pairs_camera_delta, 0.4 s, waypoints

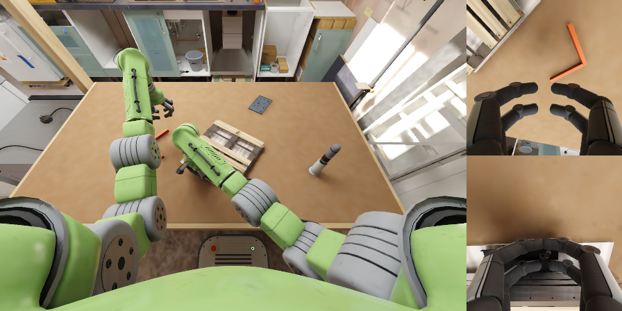R -160 76 753, -1 55 83, -83 -47 30, 0, tips 18 -8 130, 18 4 130, -18 13 129, -18 -12 129. L -326 -185 741, -2 42 91, -96 25 -14, 17, tips 18 17 131, 18 -17 131, -18 -17 131, -18 17 131. Base. Head 0 58. Camera 1456, 0 -53 -85

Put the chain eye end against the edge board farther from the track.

R: position x=+0 y=+1 z=+3 thumb thumb_x=+0 thumb_y=+7 thumb_z=-4 index index_x=+0 index_y=-12 index_z=-8 middle middle_x=+0 middle_y=-10 middle_z=-6 ring ring_x=+0 ring_y=+11 ring_z=-6 | L: position x=+0 y=+0 z=+0 grip=+1 thumb thumb_x=+0 thumb_y=+0 thumb_z=+0 index index_x=+0 index_y=+0 index_z=+0 middle middle_x=+0 middle_y=+0 middle_z=+0 ring ring_x=+0 ring_y=+0 ring_z=+0 | base forward=+0 left=+0 turn_left=+0.0
